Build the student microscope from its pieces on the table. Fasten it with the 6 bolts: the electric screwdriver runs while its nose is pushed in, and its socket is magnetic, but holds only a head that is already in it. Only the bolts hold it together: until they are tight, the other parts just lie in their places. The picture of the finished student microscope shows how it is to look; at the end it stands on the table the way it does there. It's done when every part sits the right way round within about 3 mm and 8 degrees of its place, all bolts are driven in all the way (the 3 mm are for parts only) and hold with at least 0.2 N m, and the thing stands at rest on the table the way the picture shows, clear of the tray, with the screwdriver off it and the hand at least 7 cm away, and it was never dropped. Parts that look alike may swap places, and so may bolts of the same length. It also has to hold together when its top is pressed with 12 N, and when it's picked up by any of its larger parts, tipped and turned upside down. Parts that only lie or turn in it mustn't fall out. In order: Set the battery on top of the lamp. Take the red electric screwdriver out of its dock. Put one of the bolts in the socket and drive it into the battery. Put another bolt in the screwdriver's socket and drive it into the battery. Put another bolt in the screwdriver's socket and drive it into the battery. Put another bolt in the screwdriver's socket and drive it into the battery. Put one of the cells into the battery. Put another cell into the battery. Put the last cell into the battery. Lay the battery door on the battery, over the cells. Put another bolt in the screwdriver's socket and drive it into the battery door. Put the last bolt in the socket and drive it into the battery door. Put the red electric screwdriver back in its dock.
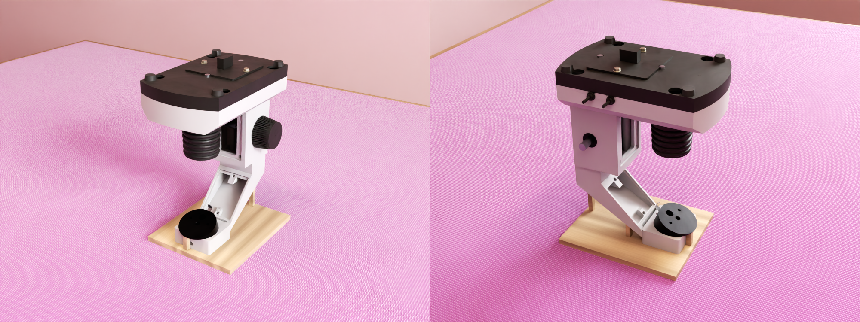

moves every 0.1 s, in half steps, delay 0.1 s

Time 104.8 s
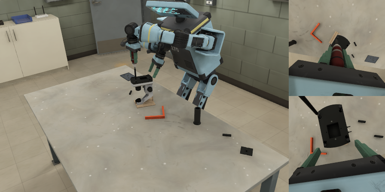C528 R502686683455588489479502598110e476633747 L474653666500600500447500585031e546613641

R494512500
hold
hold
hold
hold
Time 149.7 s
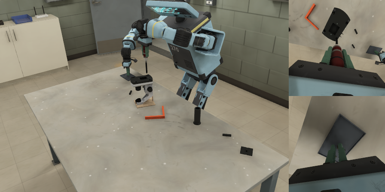C528 R453736802501600500480500402011e481646865 L494653691500600500447500585031e550610639

hold
hold
hold
hold
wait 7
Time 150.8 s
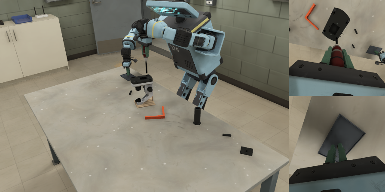C528 R453736802501600500480500402011e481646865 L494653691500600500447500585031e550610639

hold
R501502499
R501506499
R503510500500500503500
R503512500
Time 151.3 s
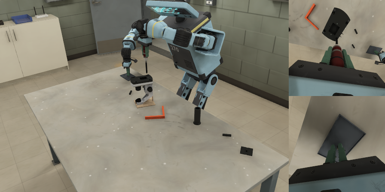C528 R453736801500600500480500402011e481647865 L494653691500600500447500585031e550610639

R501512499
R499510499e492498494
R500510500
R499510501
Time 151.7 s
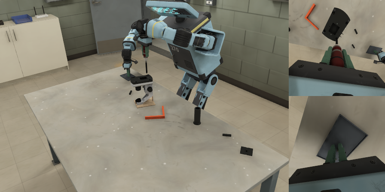C528 R453739801500600500480500402011e480647864 L494653691500600500447500585031e550610639

R500500500 L500498500
hold
R500500500
hold
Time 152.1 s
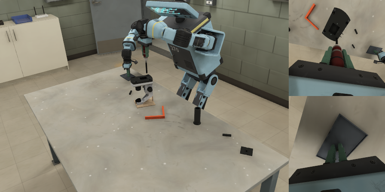C528 R453739801500600500480500402011e479647864 L494653691500600500447500585031e550610639

hold
hold
R500500500500500500497
hold
hold
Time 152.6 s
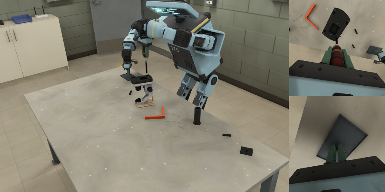C528 R453739801500600500480500402005e479647864 L494653691500600500447500585031e550610639

R500500500500500500497
hold
hold
hold
hold
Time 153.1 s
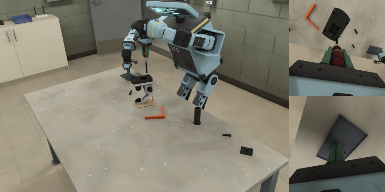C528 R453739801500600500480500402002e479647864 L494653691500600500447500585031e550610639

R500500500500500500505
hold
hold
hold
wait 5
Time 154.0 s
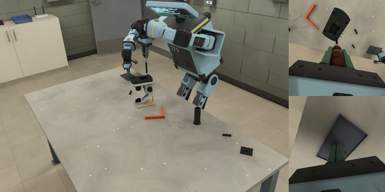C528 R453739801500600500480500402002e479647864 L494653691500600500447500585031e550610639

hold
hold
hold
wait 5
L500502500
